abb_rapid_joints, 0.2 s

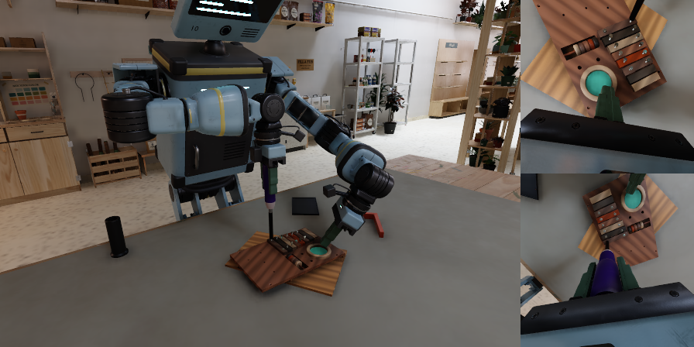R joints 105 20 -90 106 -96 89 7, 422 -30 193, 1 1 -100, 98 -19 1, 35. L joints 79 12 -63 50 86 -89 -101, 533 72 44, -34 -41 -84, -76 64 0, 0. Torso joints 456. Base. Camera 1022 -445 472, -80 51 -31, 55 83 -3
T_ROB_R: MoveAbsJ [105.0,19.5,-89.8,105.6,-96.0,89.4,7.0], vmax, fine, tool0;
T_ROB_R: g_MoveTo 34.5;
T_ROB_L: MoveAbsJ [78.6,12.3,-62.6,49.6,86.3,-88.8,-100.6], vmax, fine, tool0;
T_ROB_L: g_MoveTo 0.0;
Set_torso [456.5];
Set_base [0.0,0.0,0.0];

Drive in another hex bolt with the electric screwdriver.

T_ROB_R: MoveAbsJ [105.0,19.5,-89.8,105.3,-95.9,89.4,6.8], vmax, fine, tool0;
T_ROB_R: g_MoveTo 20.2;
T_ROB_L: MoveAbsJ [78.2,12.1,-63.0,48.9,85.8,-88.3,-100.9], vmax, fine, tool0;
T_ROB_L: g_MoveTo 0.2;
Set_base [-0.1,-0.1,0.0];
